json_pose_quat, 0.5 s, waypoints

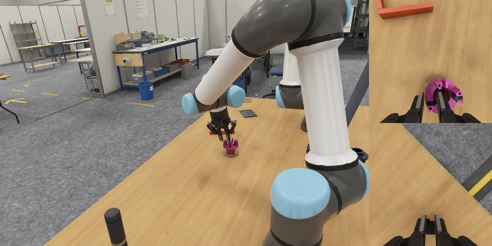R 223 -780 41, 0 0 -100, -72 -69 0, 13. L 408 -16 87, -8 -23 -97, -97 -18 13, 22. Camera 34 938 586, 48 -79 -38, -87 -49 -8
{"right": {"position": [0.223, -0.780, 0.041], "rotation": [0.002, 0.920, -0.391, -0.001], "gripper": 0.013}, "left": {"position": [0.408, -0.016, 0.087], "rotation": [0.118, 0.768, -0.628, 0.041], "gripper": 0.022}}

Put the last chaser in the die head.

{"right": {"position": [0.288, -0.712, 0.085], "rotation": [-0.040, 0.979, -0.200, 0.010], "gripper": 0.008}, "left": {"position": [0.405, -0.016, 0.089]}}
